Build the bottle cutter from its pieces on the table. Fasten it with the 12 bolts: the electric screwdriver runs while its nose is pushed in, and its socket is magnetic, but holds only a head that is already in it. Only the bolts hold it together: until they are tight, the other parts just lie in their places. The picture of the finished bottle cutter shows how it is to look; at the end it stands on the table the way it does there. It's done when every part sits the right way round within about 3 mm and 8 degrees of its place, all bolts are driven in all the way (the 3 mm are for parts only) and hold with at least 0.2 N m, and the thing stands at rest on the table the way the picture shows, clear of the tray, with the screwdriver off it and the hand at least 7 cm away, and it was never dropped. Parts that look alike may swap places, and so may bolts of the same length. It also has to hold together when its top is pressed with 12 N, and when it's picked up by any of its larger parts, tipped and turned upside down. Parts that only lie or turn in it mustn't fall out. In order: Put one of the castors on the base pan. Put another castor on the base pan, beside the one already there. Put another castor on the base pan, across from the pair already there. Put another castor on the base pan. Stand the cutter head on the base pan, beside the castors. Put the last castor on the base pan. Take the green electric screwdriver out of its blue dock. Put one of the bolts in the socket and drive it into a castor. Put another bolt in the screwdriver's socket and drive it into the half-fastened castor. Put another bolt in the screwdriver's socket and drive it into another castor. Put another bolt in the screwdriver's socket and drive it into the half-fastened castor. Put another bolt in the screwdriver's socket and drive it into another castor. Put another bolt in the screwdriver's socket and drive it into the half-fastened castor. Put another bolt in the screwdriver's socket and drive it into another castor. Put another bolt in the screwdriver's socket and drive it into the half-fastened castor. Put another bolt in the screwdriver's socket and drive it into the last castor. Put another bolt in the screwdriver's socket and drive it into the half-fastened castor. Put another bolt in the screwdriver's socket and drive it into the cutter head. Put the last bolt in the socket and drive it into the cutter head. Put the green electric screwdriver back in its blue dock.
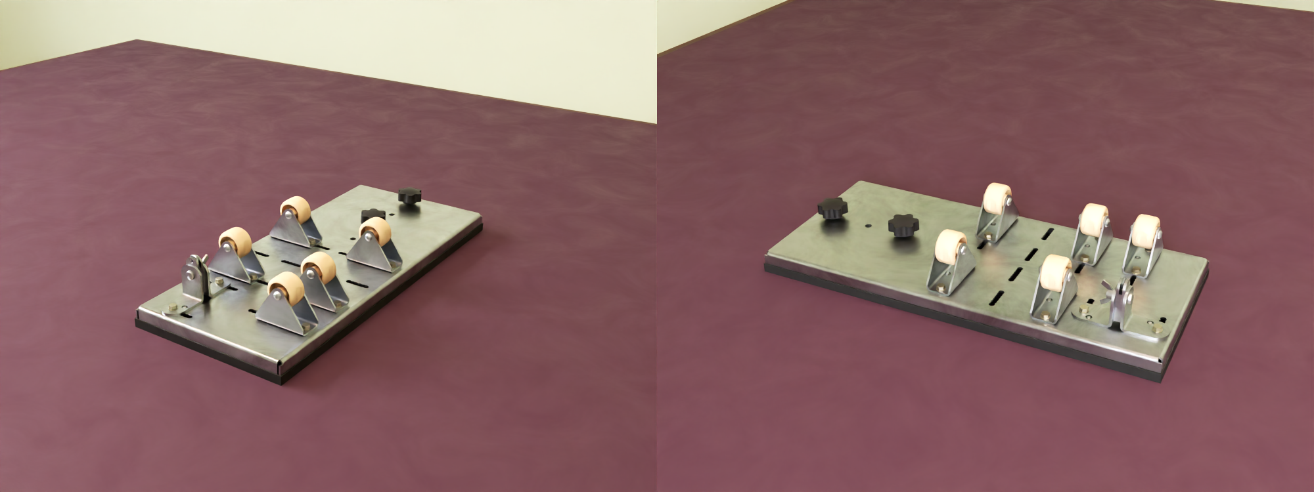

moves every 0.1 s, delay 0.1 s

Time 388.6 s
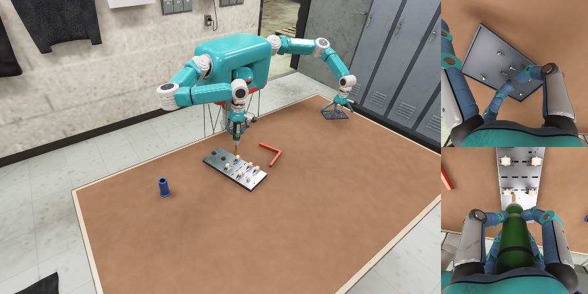C540 R520667476498600499400498494028t500479621i522500622m500519623r481500622e449622479 L689712590499600500495500400010t500512611i596500608m500489611r404500609e658629649

R500499501i457497461r541496464 L500502501
Ri457497461r541496464 L500501500500500500500
Ri457497461r541496464
Ri457497461r541496464 L499498501
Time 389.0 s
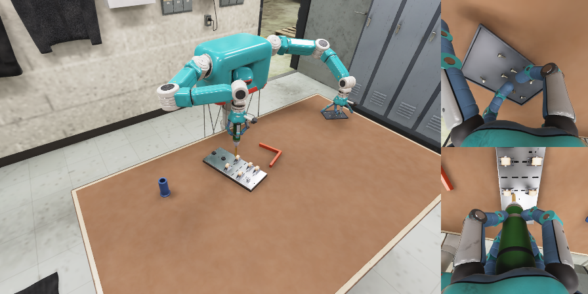C540 R520667476498600499400498494028t500479621i522500622m500519623r481500622e449622479 L689713590500600500496500400010t500512611i596500608m500489611r404500609e658630649

Ri457497461r541496464
Ri457497461r541496464
Ri457497461r541496464
Ri457497461r541496464
Ri457497461r541496464
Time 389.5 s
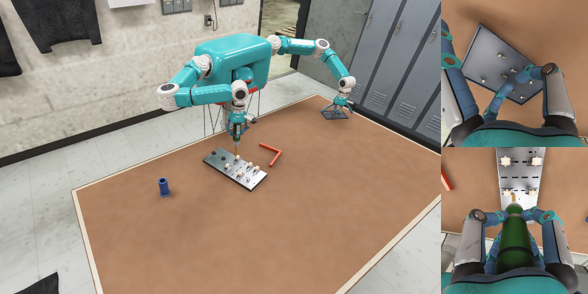C540 R520667476498600499400498494028t500479621i522500622m500519623r481500622e449622479 L689713590500600500496500400010t500512611i596500608m500489611r404500609e658630649

Ri457497461r541496464
Ri457497461r541496464
Ri457497461r541496464
Ri457497461r541496464
Ri457497461r541496464
Ri457497461r541496464
Ri457497461r541496464
R500501502i457497461r541496464
R501507503i457497461r541496464
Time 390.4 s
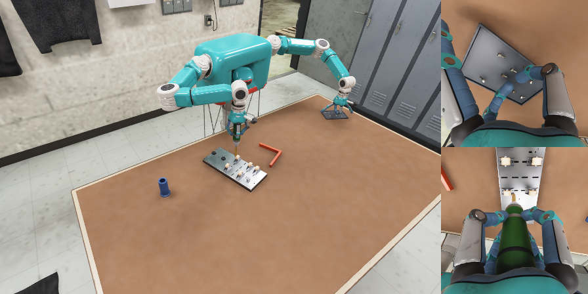C540 R520667476498600499400498494028t500479621i522500622m500519623r481500622e449622479 L689713590500600500496500400010t500512611i596500608m500489611r404500609e658630649

R501511503i457497461r541496464
R500512502i457497461r541496464
R500510501i457497461r541496464
R500507501i457497461r541496464
